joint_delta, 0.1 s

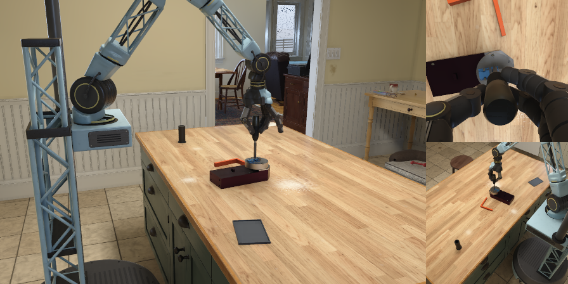R joints 25 31 22 108 -8 40 4, 697 -67 975, 6 9 -99, 100 -8 5, 16, tips 0 -21 175, 30 14 177, 0 18 177, -30 95 176. Torso joints 506. Camera -14 -1526 1362, 32 91 -26, 94 -33 0

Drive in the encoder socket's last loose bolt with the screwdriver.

R499502499500499498501485t500518493i500486495m500484493r500501500
